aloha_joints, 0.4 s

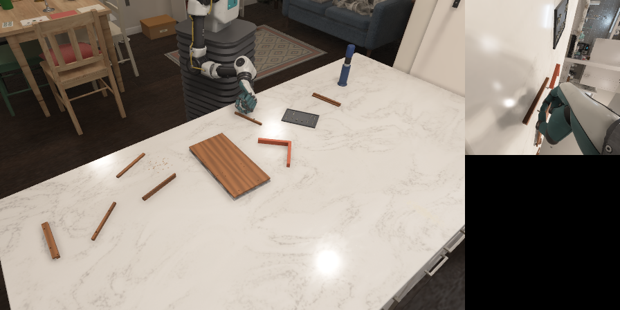R joints -1 9 109 -42 -68 -10, 405 -419 26, -10 -82 -56, 100 -7 -7, 0, tips 18 39 106, 19 52 108, 6 43 72, -10 40 64, -22 39 58. Torso joints 276. Base. Camera 1042 -1404 832, -42 61 -67, 83 56 -1
[-0.025, 0.150, 1.903, -0.739, -1.189, -0.174, 0.00, 0.018, 0.039, 0.106, 0.019, 0.052, 0.108, 0.006, 0.043, 0.072, -0.010, 0.040, 0.064, -0.022, 0.039, 0.058, 0.276, 0.000, 0.000, 0.000]

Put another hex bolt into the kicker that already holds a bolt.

[-0.059, 0.128, 1.885, -0.836, -1.138, -0.164, 0.00, 0.018, 0.039, 0.105, 0.019, 0.050, 0.107, 0.006, 0.043, 0.072, -0.010, 0.040, 0.064, -0.021, 0.039, 0.058, 0.276, 0.000, 0.000, 0.000]
